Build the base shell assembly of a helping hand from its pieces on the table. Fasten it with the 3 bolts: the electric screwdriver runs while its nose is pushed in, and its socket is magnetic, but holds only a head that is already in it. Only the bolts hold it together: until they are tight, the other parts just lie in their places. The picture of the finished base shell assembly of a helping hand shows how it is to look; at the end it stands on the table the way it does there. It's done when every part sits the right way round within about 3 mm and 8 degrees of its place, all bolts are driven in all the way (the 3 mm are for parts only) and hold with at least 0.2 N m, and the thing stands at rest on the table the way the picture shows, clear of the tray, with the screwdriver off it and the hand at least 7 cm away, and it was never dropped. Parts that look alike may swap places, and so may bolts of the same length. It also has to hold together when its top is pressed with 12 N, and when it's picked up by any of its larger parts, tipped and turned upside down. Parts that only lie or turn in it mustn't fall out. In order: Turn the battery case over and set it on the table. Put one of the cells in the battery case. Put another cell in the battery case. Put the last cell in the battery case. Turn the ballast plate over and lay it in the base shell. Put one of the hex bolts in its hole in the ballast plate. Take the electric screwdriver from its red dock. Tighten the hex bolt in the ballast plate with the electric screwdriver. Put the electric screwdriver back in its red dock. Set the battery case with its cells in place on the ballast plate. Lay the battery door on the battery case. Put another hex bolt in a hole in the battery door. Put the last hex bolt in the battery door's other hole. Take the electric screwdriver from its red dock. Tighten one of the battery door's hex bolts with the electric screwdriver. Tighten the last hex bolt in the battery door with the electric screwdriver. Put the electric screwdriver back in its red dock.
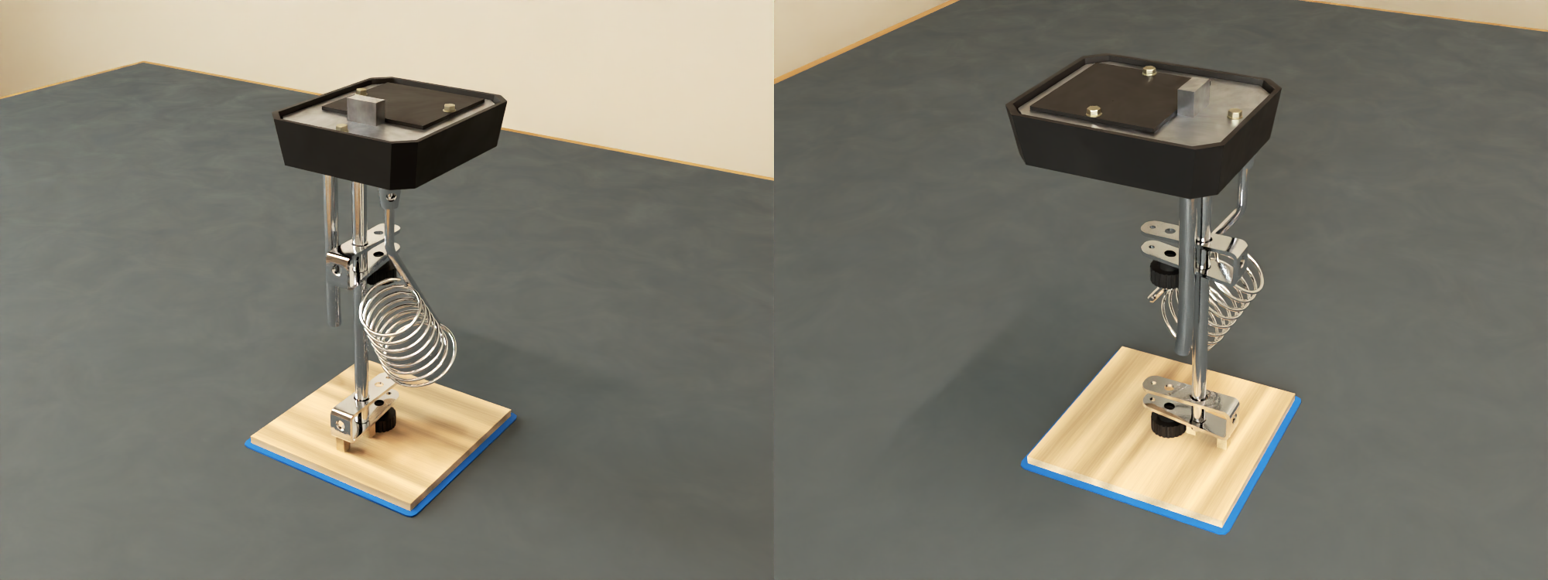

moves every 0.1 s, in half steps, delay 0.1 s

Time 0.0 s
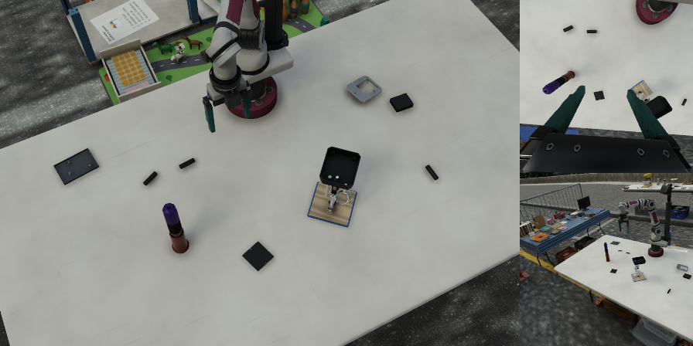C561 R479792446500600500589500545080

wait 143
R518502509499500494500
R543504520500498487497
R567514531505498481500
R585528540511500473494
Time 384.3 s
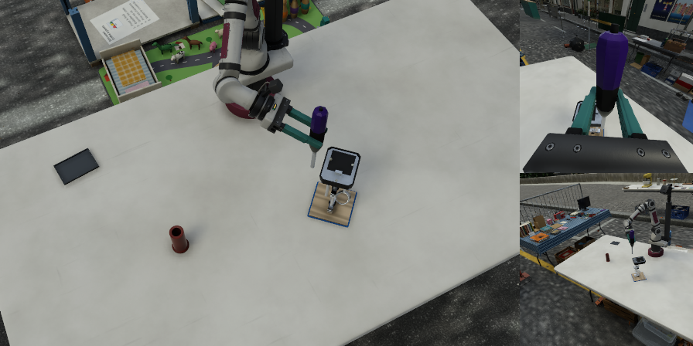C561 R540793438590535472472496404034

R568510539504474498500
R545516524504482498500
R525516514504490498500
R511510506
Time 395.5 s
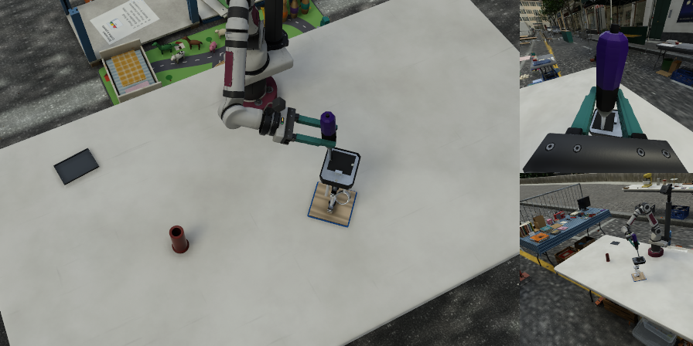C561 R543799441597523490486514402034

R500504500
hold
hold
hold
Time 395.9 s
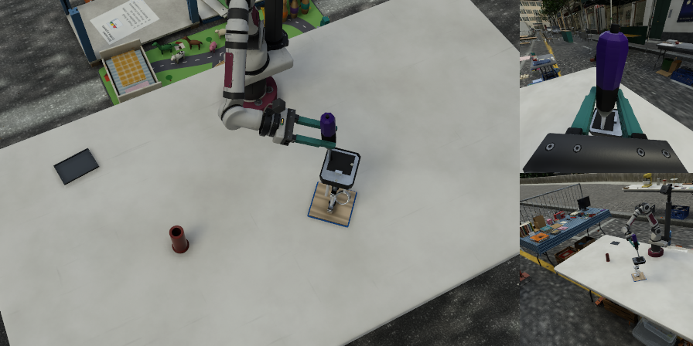C561 R543800441597523490486514402034

hold
hold
hold
R502502501
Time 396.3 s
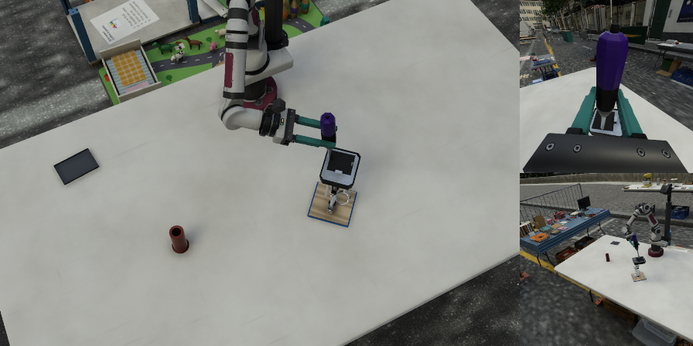C561 R543800441597523490486514402034

R502504501
hold
hold
R500504500
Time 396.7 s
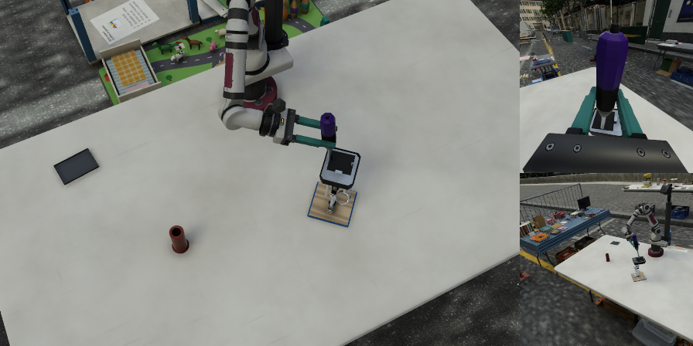C561 R543800441597523490486514402034

hold
hold
hold
R502504501
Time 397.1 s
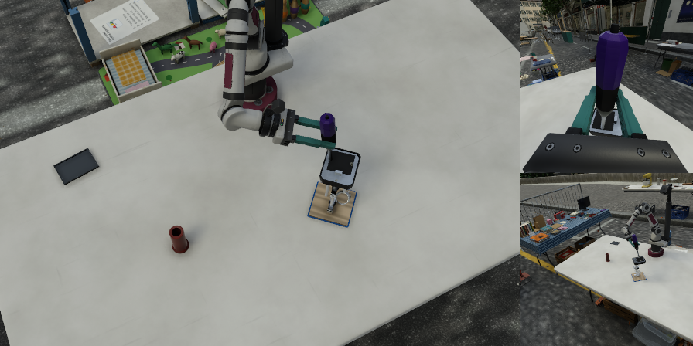C561 R543801441597523490486514402034

hold
hold
R503504500
R506504505498500503500
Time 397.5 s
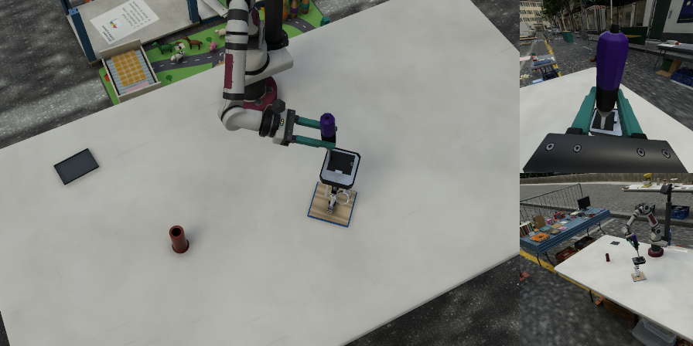C561 R543801441597523490486514402034

R510504507495500506500
R511504508494500508500
R511506508494500508500
R510506510494500508500
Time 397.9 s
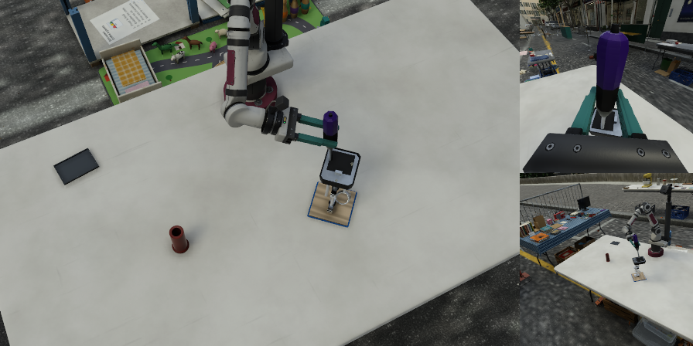C561 R544801442596526489486510401034

R508506509494500508500
R508506509495502506500
R508506509494502508500
R510506510496500509500
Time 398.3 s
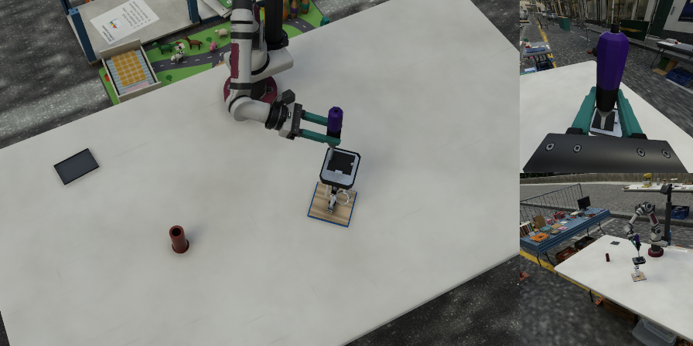C561 R546801444594531487485504401034

R510506507497498508500
hold
hold
hold
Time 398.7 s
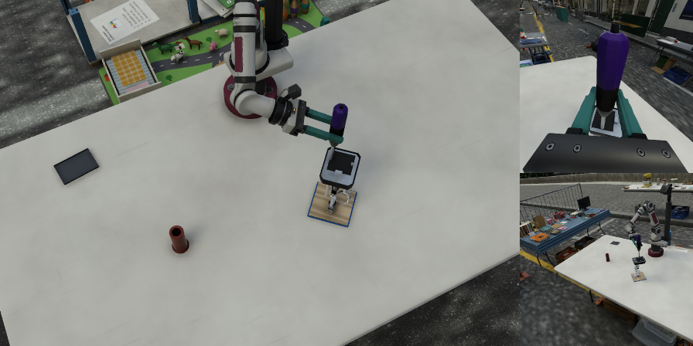C561 R548801445593535486486500401034

R500506503
hold
hold
hold
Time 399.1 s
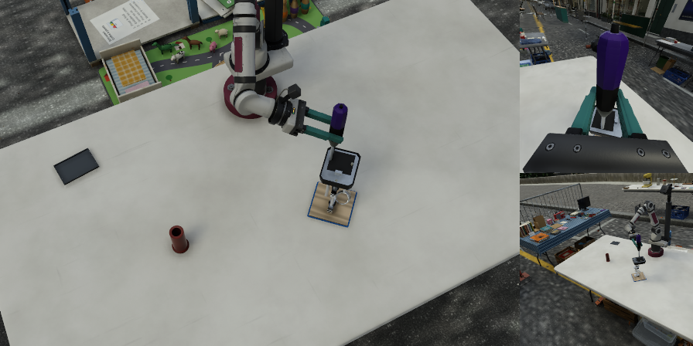C561 R548801445593534486486500401034

hold
hold
hold
hold
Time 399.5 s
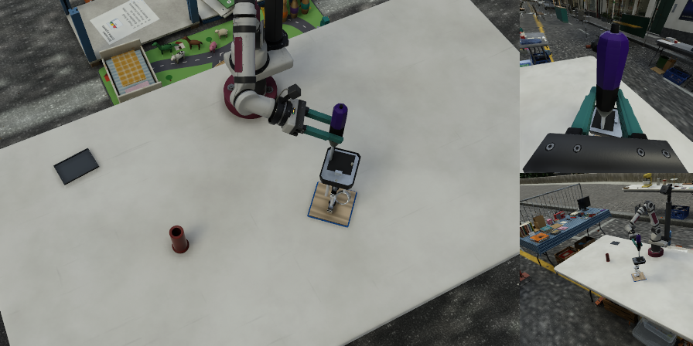C561 R548802445593535486486500401034

hold
hold
R502504501
hold
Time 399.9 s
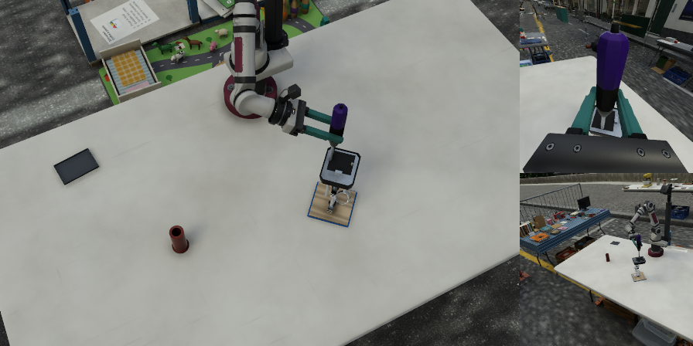C561 R548802445593535486486500401034

hold
R500504500
hold
R499504502
